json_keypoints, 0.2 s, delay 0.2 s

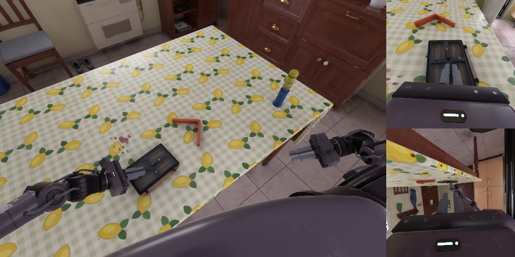R 278 -471 93, 25 91 -34, -96 26 0, 13. L 436 67 38, 18 -82 -55, -98 -21 0, 6. Base. Head -20 55. Camera 121 -26 699, 54 -20 -82, -34 -94 0
{"right": {"points": [248.4, -580.1, 134.6, 294.2, -475.8, 93.2, 262.3, -467.1, 93.2]}, "left": {"points": [414.6, 164.6, 103.9, 423.4, 63.7, 38.1, 449.0, 69.3, 38.2]}, "base": [0.0, 0.0, 0.000], "head": [-0.350, 0.960]}

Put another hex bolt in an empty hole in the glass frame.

{"right": {"points": [248.5, -580.3, 134.3, 294.2, -476.0, 93.0, 262.4, -467.3, 93.0]}, "left": {"points": [415.0, 164.4, 101.3, 424.2, 63.6, 35.6, 448.9, 69.0, 35.7]}, "base": [0.0, 0.1, 0.000]}
